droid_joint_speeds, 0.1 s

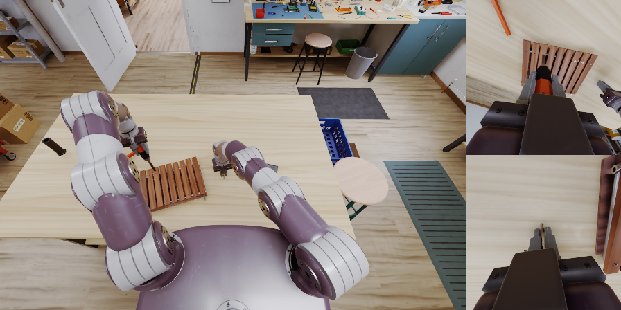R joints -29 101 -5 42 0 42 -164, 510 65 783, -1 0 -100, -23 97 0, 10. L joints 27 52 15 71 0 42 -8, 500 414 993, -2 -1 -100, 34 -94 0, 31. Torso joints 846. Base. Camera 16 4 1709, 55 1 -83, 2 -100 0

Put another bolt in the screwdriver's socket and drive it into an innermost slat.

[0.00, 0.12, -0.04, -0.15, 0.00, 0.07, 0.00, 0.89, 0.00, 0.00, 0.00, 0.00, 0.00, 0.00, 0.00, 1.00, 0.000, 0.000, 0.000, 0.00]
